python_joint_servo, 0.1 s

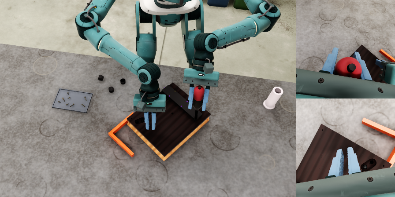R joints 86 31 -91 76 -114 68 61, 647 -176 851, 46 -1 -89, -18 -98 -8, 11. L joints 89 11 -79 76 -132 69 48, 656 -24 978, 72 -17 -67, -30 -95 -8, 34. Torso joints 298. Base. Camera 1154 -239 1830, -54 6 -84, 10 100 0
right.servo_j([1.502, 0.542, -1.582, 1.325, -1.991, 1.188, 1.067])
right.gripper.move(0.011)
left.servo_j([1.546, 0.192, -1.386, 1.321, -2.306, 1.201, 0.846])
left.gripper.move(0.034)
torso.move(0.298)
base.move(0.000, 0.000, 0.000)

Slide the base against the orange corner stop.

right.servo_j([1.471, 0.559, -1.568, 1.356, -2.008, 1.020, 0.859])
left.servo_j([1.540, 0.190, -1.388, 1.317, -2.312, 1.192, 0.853])
left.gripper.move(0.010)
